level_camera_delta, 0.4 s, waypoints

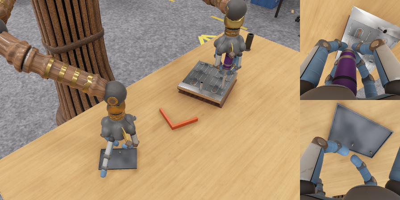R -116 837 637, 0 100 0, -94 -1 33, 12, tips 0 -16 163, 146 0 157, 0 16 163, -146 0 158. L 347 695 963, 5 100 -2, -82 3 -57, 19, tips 0 19 177, 21 0 177, 0 -19 177, -17 0 177. Base. Camera 1630, 0 68 74, 100 0 0

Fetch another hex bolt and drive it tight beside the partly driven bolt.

R500500500500500500501t500499500i500500500m500501500r500500501 L500504501500500500485t503489494i468494478m505529479r520496487 B500500500
